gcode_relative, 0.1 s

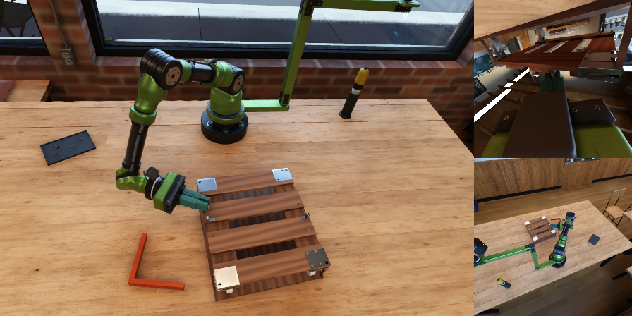R 385 -93 92, 40 92 -3, -92 40 0, 6. Camera 837 -120 778, -66 14 -74, 12 99 8

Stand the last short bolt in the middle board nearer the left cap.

G91 G1 X0.0 Y0.0 Z0.0 A0.0 B0.0 C0.0 S21.0
